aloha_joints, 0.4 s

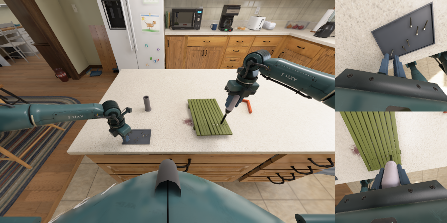R joints 85 52 -82 86 -93 93 32, 520 -311 196, 2 0 -100, 3 -100 0, 33. L joints 82 49 -108 104 -102 68 22, 428 223 37, 0 0 -100, -58 -81 0, 14. Torso joints 383. Base. Head 0 45. Camera 111 0 554, 71 0 -71, 0 -100 0
[1.424, 0.850, -1.879, 1.812, -1.776, 1.191, 0.392, 0.13, 1.489, 0.906, -1.435, 1.500, -1.630, 1.627, 0.553, 0.30, 0.383, 0.000, 0.000, 0.000, 0.001, 0.784]

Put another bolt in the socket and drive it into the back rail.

[1.424, 0.851, -1.879, 1.813, -1.777, 1.190, 0.393, 0.13, 1.486, 0.908, -1.435, 1.500, -1.633, 1.623, 0.551, 0.00, 0.384, 0.000, 0.000, 0.000, -0.001, 0.784]
